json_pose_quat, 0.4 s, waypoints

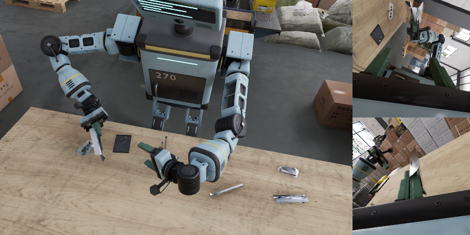R 423 -263 201, 84 54 6, 50 -74 -45, 0. L 534 -33 270, -52 -80 -28, -6 -29 95, 77. Base. Camera 1119 129 1007, -73 -8 -67, -18 98 8
{"right": {"position": [0.423, -0.263, 0.201], "rotation": [0.359, -0.686, -0.034, -0.632], "gripper": 0.000}, "left": {"position": [0.534, -0.033, 0.270], "rotation": [0.564, 0.779, -0.185, -0.202], "gripper": 0.077}, "base": [0.000, 0.000, 0.000]}

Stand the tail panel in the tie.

{"right": {"position": [0.423, -0.202, 0.221], "rotation": [0.386, -0.633, -0.173, -0.649]}, "left": {"position": [0.536, -0.035, 0.263], "rotation": [0.593, 0.751, -0.191, -0.220], "gripper": 0.073}}
